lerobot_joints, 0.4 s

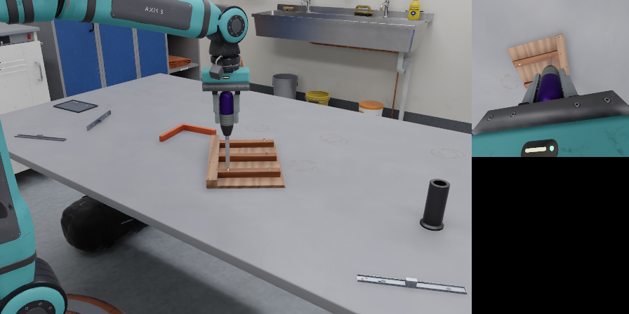R joints -4 -6 110 0 77 -54, 584 33 168, 0 -1 -100, -84 54 -1, 35. Base. Camera 40 -858 526, 49 77 -41, 84 -54 -1
{"j1.pos": -3.7, "j2.pos": -6.5, "j3.pos": 109.8, "j4.pos": -0.3, "j5.pos": 76.6, "j6.pos": -53.6, "grip.pos": 31, "forward.pos": 0.0, "left.pos": 0.0, "turn_left.pos": 0.0}

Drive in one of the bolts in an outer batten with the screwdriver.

{"j1.pos": -3.7, "j2.pos": -6.4, "j3.pos": 110.0, "j4.pos": -0.3, "j5.pos": 76.3, "j6.pos": -53.6, "grip.pos": 22, "forward.pos": 0.0, "left.pos": 0.0, "turn_left.pos": 0.0}
